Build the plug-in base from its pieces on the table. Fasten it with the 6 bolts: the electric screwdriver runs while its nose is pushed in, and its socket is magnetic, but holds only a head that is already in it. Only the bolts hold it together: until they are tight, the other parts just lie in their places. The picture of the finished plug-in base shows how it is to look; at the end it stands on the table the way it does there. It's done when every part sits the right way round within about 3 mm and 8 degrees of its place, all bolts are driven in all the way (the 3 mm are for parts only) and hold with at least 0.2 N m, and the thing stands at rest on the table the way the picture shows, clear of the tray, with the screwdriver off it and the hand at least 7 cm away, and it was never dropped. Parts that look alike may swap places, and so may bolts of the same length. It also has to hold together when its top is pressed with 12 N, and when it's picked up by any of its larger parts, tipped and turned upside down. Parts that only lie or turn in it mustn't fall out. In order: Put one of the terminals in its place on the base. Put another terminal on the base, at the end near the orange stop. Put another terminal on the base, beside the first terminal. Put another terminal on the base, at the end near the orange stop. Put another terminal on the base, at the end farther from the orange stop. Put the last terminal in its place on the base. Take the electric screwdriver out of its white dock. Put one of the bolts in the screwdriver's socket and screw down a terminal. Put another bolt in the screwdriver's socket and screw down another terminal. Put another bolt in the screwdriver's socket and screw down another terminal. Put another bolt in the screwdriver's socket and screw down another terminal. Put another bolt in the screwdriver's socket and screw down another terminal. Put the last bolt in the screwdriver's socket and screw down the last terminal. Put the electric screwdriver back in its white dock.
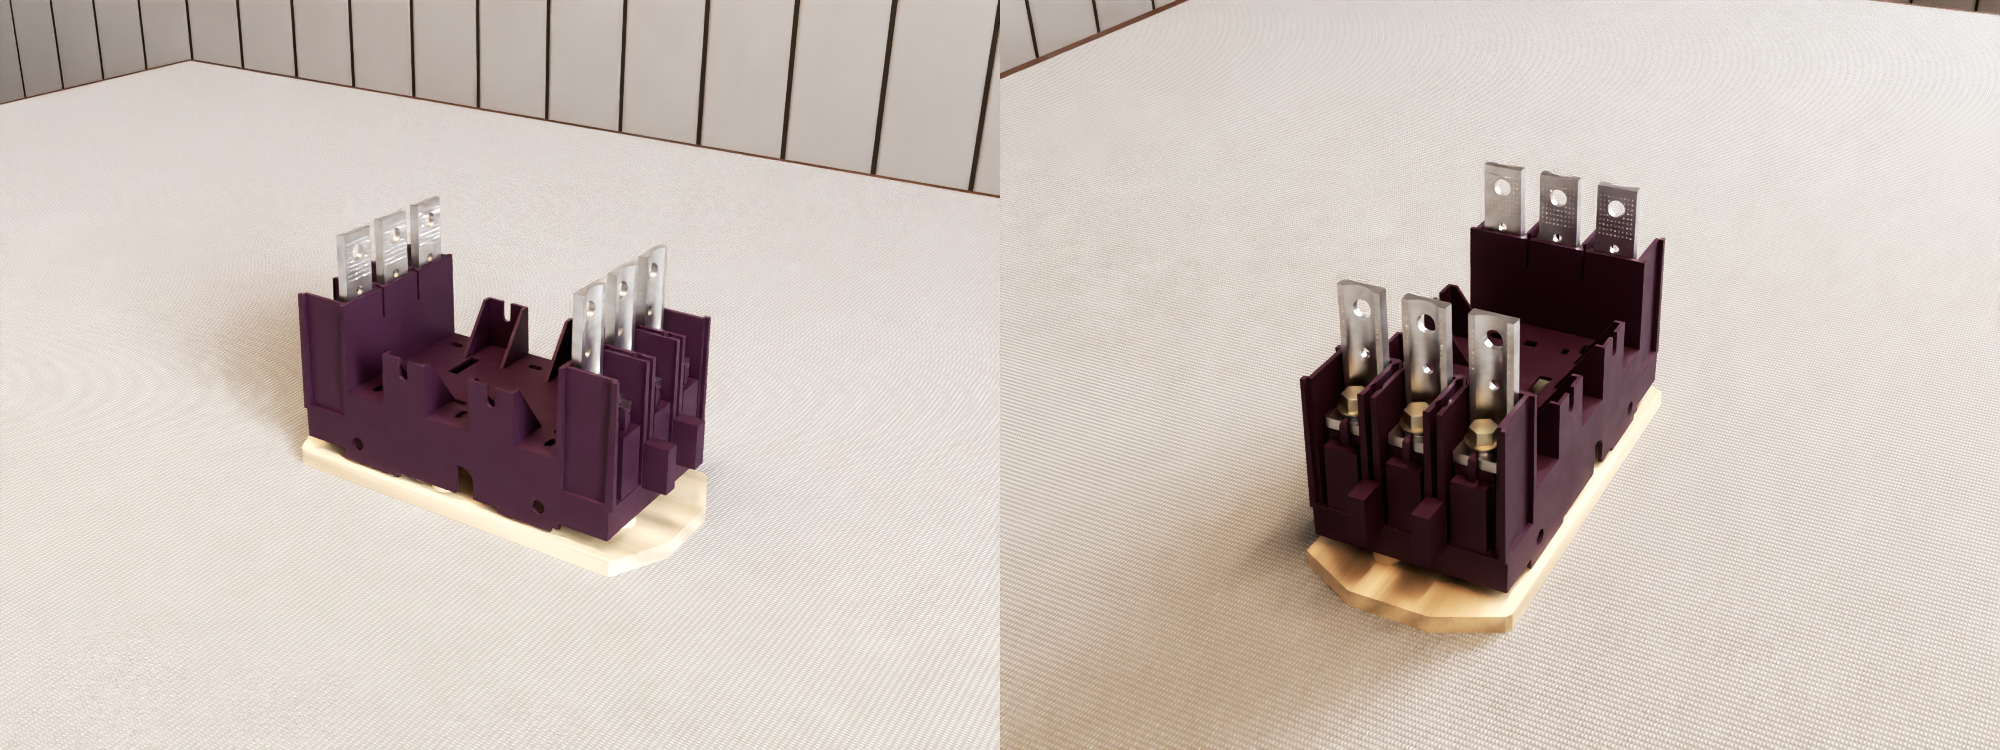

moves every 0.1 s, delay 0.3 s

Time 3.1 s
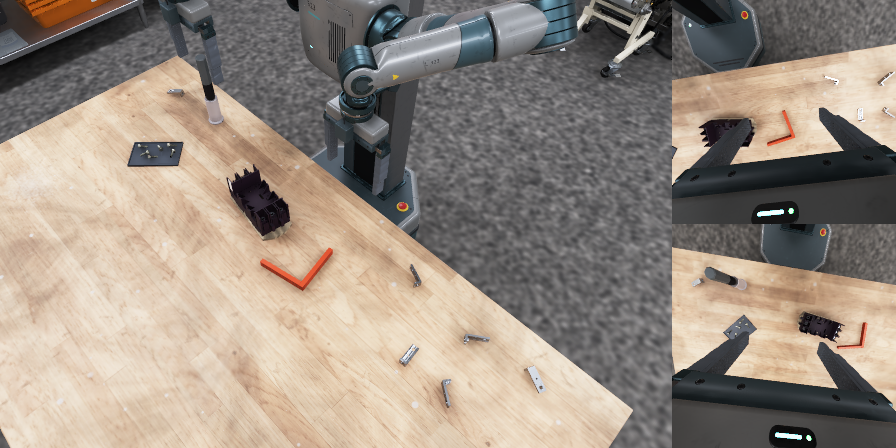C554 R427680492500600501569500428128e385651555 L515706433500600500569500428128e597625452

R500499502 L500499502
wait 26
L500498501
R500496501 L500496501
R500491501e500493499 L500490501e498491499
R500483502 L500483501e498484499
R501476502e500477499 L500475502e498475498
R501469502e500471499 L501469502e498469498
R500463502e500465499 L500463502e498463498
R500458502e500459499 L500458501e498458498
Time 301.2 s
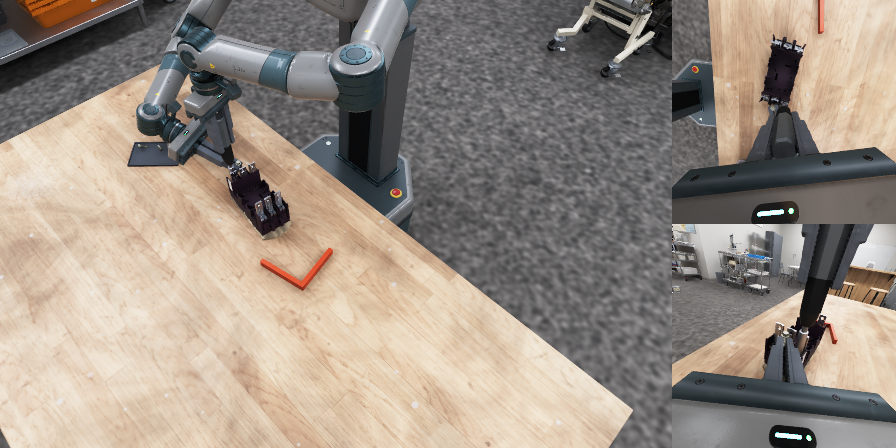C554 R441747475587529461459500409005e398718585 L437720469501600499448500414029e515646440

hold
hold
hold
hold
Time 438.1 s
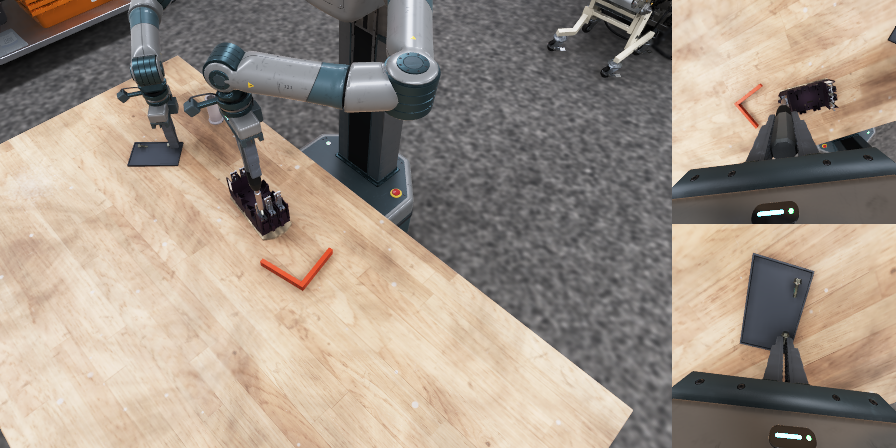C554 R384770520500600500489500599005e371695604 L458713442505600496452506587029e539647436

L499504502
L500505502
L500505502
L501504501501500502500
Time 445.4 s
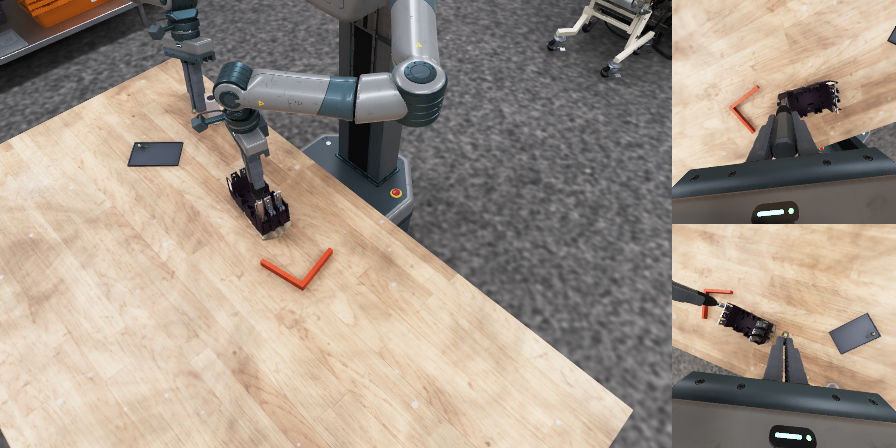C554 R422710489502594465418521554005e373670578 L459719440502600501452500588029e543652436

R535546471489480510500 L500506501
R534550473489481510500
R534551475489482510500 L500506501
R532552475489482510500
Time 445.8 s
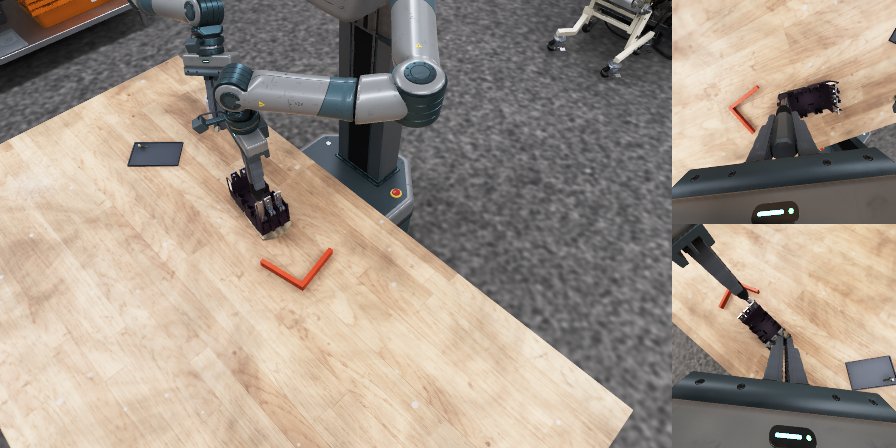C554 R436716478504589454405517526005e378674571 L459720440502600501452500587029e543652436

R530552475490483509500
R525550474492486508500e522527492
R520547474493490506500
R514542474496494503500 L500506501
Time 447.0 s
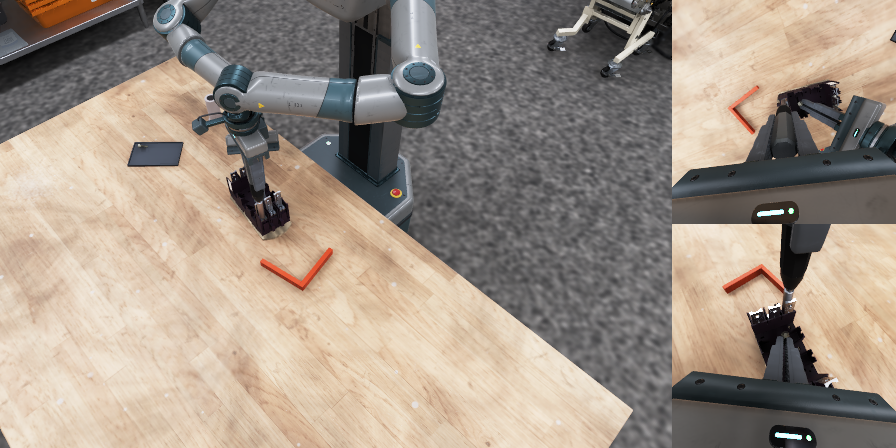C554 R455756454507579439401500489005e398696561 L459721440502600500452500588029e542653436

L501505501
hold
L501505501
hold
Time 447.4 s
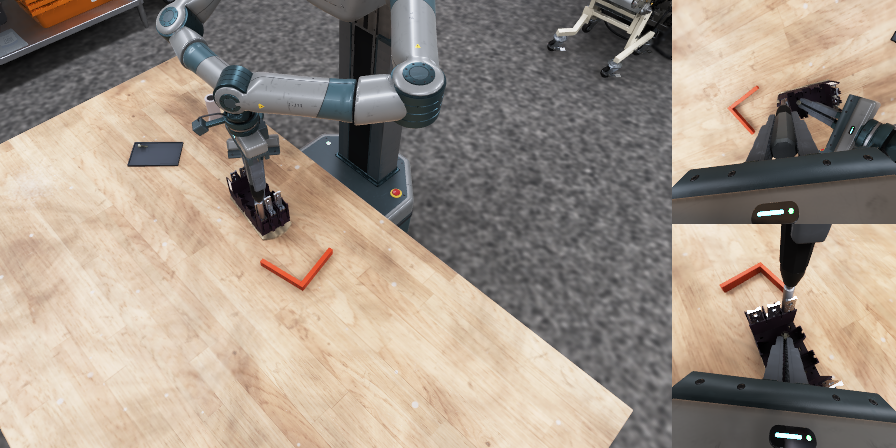C554 R455758453507579439401500490005e399697561 L459721440502600500452501588029e542653436

hold
L500504501
hold
hold
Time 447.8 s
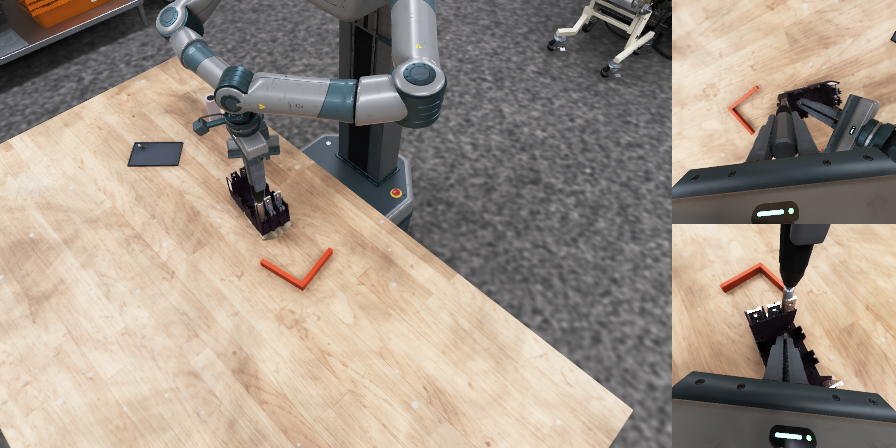C554 R455758453507579439401500490005e399698562 L459722440502600501452500588029e543653436

hold
hold
L500503501
L500502501
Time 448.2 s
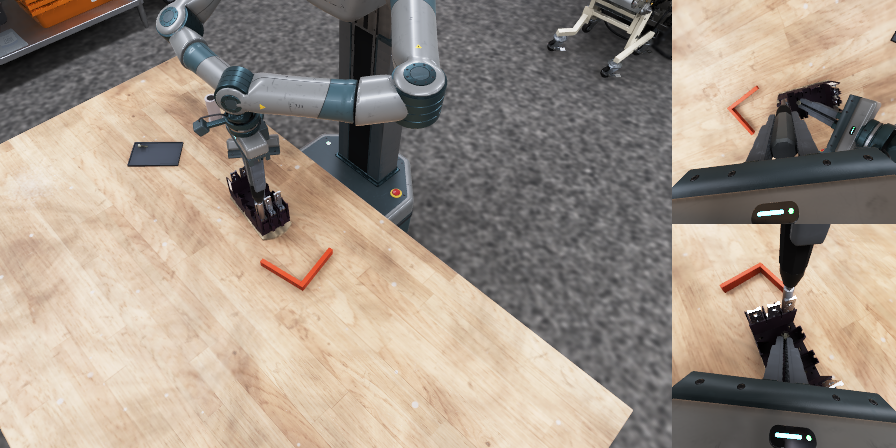C554 R455758453507579439401500490005e399698562 L459722440501600501451500587029e543653436

L500500501
L500498501
L500497501
hold
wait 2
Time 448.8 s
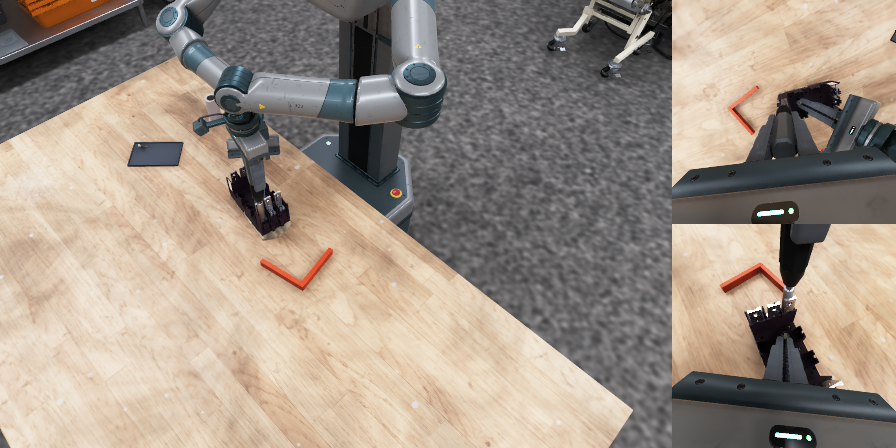C554 R455758453507579439401500490005e399698562 L459721440502600501452500587029e543653436

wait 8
L500499501
L500497501
L500494501
L500492501
L500490501
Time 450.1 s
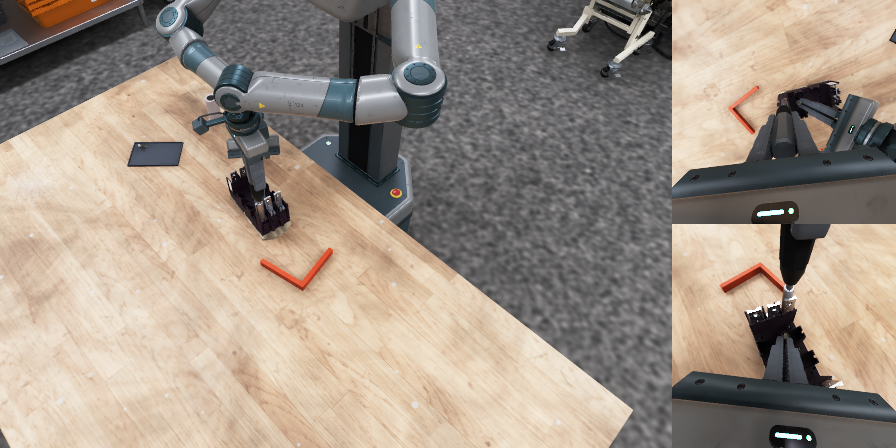C554 R455758453507579439401500489005e399698562 L459721440501600501452500588029e543653436

L500489502
L500491502
hold
L499497501
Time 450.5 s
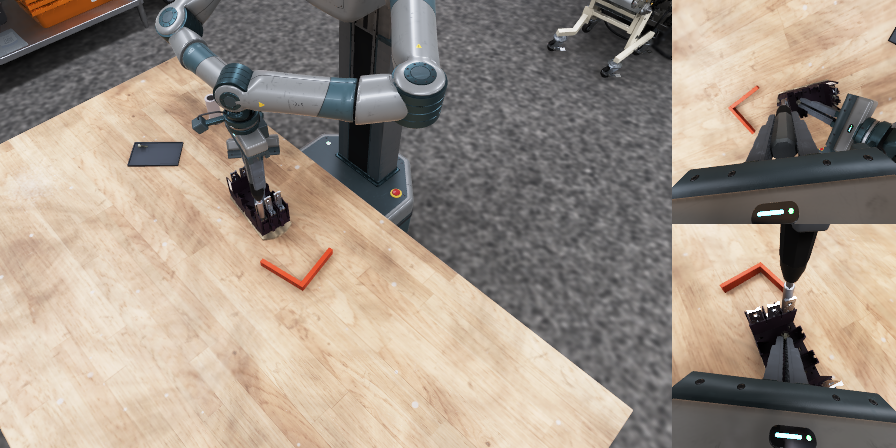C554 R455758453507579439401500489005e399697562 L459719440502600501452500588029e543652436

hold
hold
hold
hold
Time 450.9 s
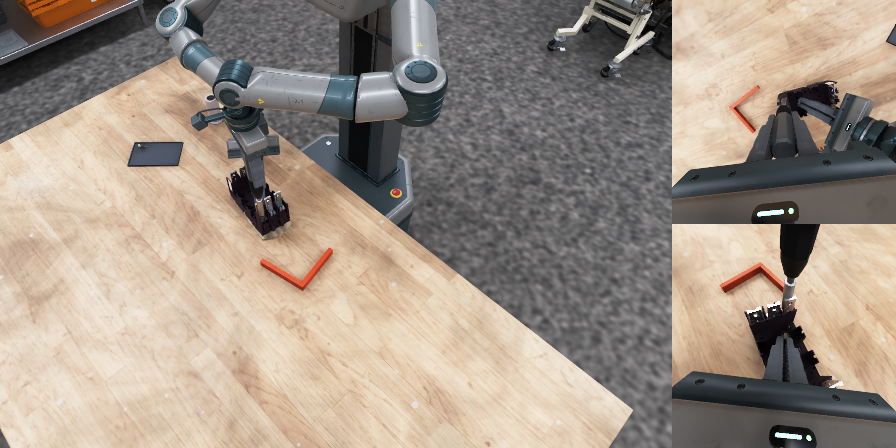C554 R455758453507579439401500489005e399698562 L459718440501600501452500588029e543651436

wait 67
R500500503
R500496505
R499489511e492493502
R498479520
R495466525499499500500 L501495502
R492454527498498499500 L501490502
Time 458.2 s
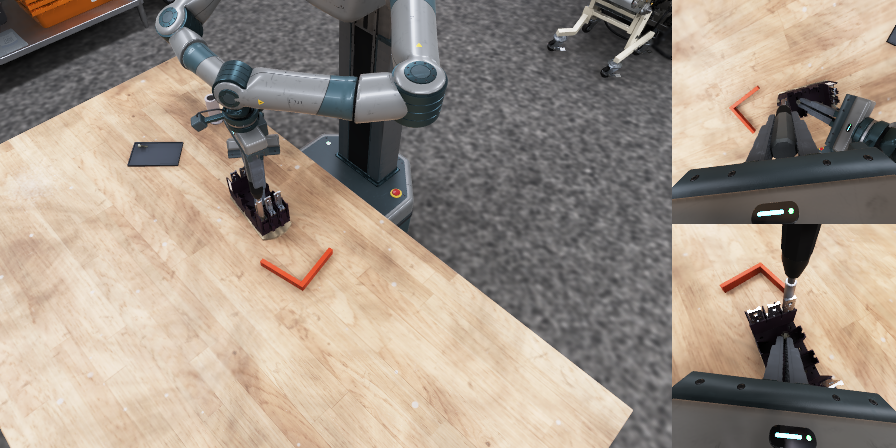C554 R455758454507579439401500489005e399698562 L458718440501600501452500588029e543651436

R485447517496496498500 L501482502
R476447500493493496500e468471517 L500471502
R469450482490490494500 L498458504
R465452468488488492500 L493447509500498500500
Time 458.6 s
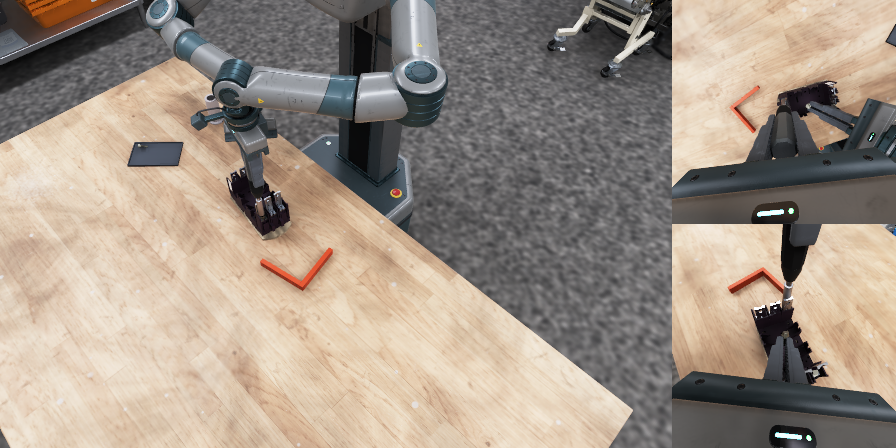C554 R454748460508578438401500488005e393694565 L459717440501600501452500588029e543651436

R463454463486487491500 L485446519500497500500
R460456464484487491500 L473456533500494500500e465478503
R461463471483487491500 L467471540500493499500
R464473483483487491500 L466484540500492499500
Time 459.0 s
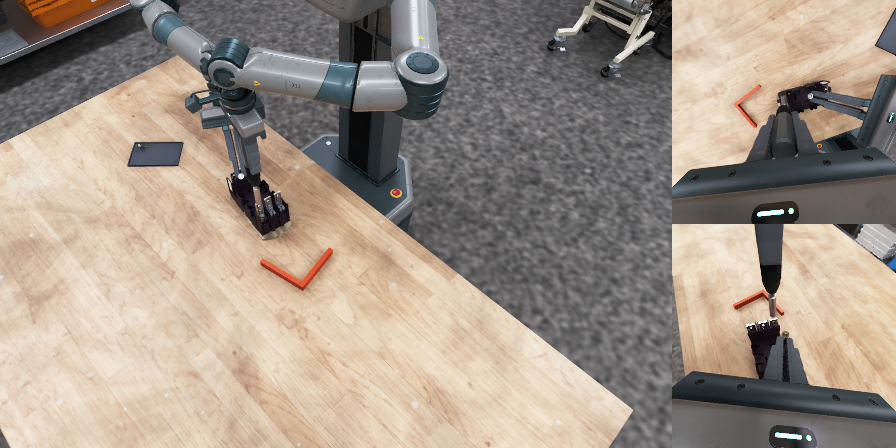C554 R445733455519571432403505478005e383685570 L457705441501600501451500587029e542647436

R468483494483489492500 L470491535500493500500
R472488500484490493500 L474495531500494500500
R475492505484490493500e498532525 L476495530500494501500
R477497512484490493500e509556529 L474495532500494500500e466496508
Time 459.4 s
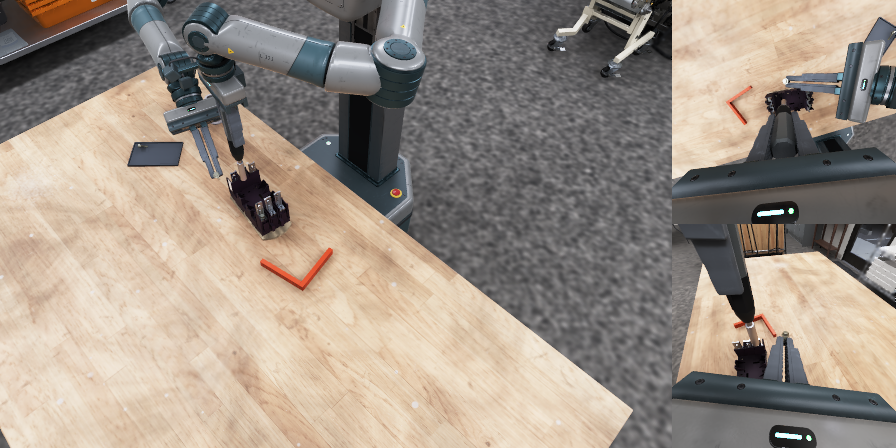C554 R434723446536557426408510462005e378678574 L448696452502600501445501583029e531641437

R478503519483489492500 L471495535500494500500
R479510528481489491500e529582536 L468495538500493500500
R482519539481489491500 L465496542500492500500
R487527549481489492500 L466498542500492501500
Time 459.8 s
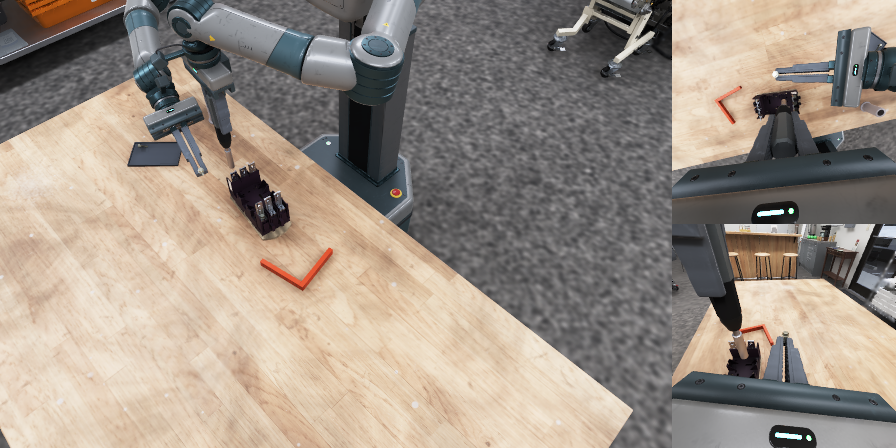C554 R426721448548541423413509451005e375684582 L440695461502600501439500579029e522640439

R491531555482490492500 L471502537500494501500
R493532556483491493500 L479506528500496501500
R495532553485492493500 L488509516
R499529544487493494500 L495508507500498500500e491503504
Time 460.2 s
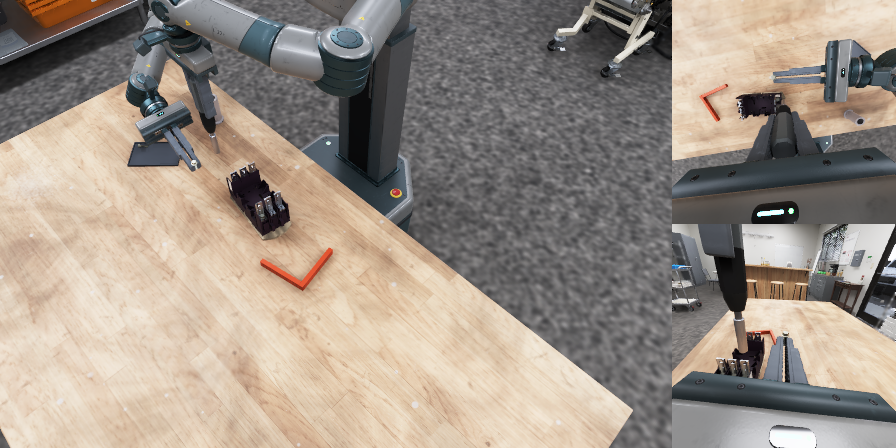C554 R420727459560521423420506440005e383708594 L429695473502600501433500574029e509639443

R507524528490494496500 L499505502
R513516512493496497500 L501502501
R515508500
R512503496
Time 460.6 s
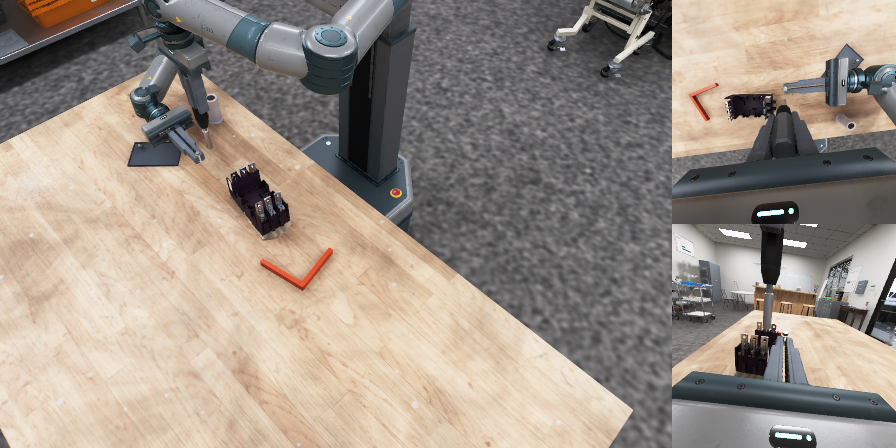C554 R418737475567505426426502433005e392723606 L425698478502600501431500572029e502640446

hold
hold
R502499500
hold
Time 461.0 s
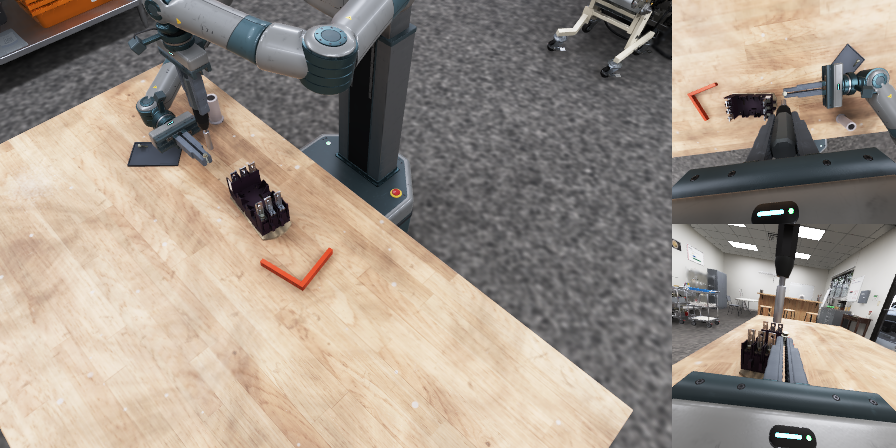C554 R421740475569500428428500431005e397727606 L425698478502600501430500572029e502640446

hold
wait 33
R501498501499500500509
R504497503
R507495504
